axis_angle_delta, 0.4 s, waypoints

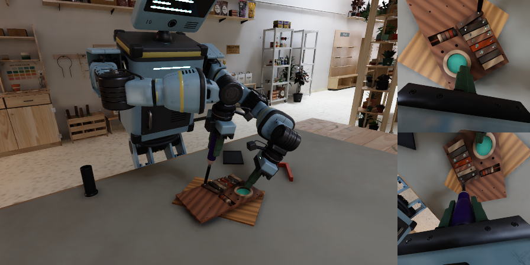R 471 -32 187, -29 -4 -96, 94 -21 -27, 34. L 533 72 44, -34 -41 -84, -76 64 0, 0. Base. Camera 1022 -445 472, -80 51 -31, 55 83 -3

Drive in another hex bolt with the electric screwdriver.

right position: 0.0 0.0 0.0; rotation: -0.13 0.99 0.02 0.2; gripper: 2.0
left position: -0.2 0.1 -0.9; rotation: 0.98 0.11 0.14 0.6; gripper: 0.0
base: 0.0 0.0 0.0
